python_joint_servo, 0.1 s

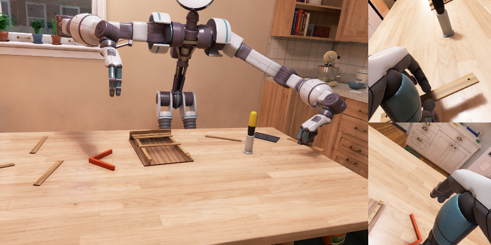R joints 111 91 -91 121 68 -57 36, 598 -479 305, 0 0 -100, 100 0 0, 119, tips 21 -13 152, 30 130 154, 6 130 154. L joints 64 55 -46 70 103 -77 -72, 699 451 56, -11 -3 -99, -28 96 0, 7, tips 24 -37 134, 27 -73 136, 9 -56 79. Torso joints 493. Base. Camera 1828 -565 539, -91 30 -29, 29 95 8
right.servo_j([1.930, 1.592, -1.591, 2.113, 1.190, -0.991, 0.634])
right.gripper.move(0.119)
right.move_thumb(0.021, -0.013, 0.152)
right.move_index(0.030, 0.130, 0.154)
right.move_middle(0.006, 0.130, 0.154)
left.servo_j([1.110, 0.955, -0.796, 1.216, 1.789, -1.338, -1.256])
left.gripper.move(0.007)
left.move_thumb(0.024, -0.037, 0.134)
left.move_index(0.027, -0.073, 0.136)
left.move_middle(0.009, -0.056, 0.079)
torso.move(0.493)
base.move(0.000, 0.000, 0.000)

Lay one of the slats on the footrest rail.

right.servo_j([1.929, 1.591, -1.591, 2.111, 1.189, -0.991, 0.634])
right.move_middle(0.006, 0.130, 0.155)
left.servo_j([1.160, 0.980, -0.799, 1.296, 1.782, -1.401, -1.122])
left.gripper.move(0.000)
left.move_thumb(0.025, -0.042, 0.132)
left.move_index(0.028, -0.068, 0.134)
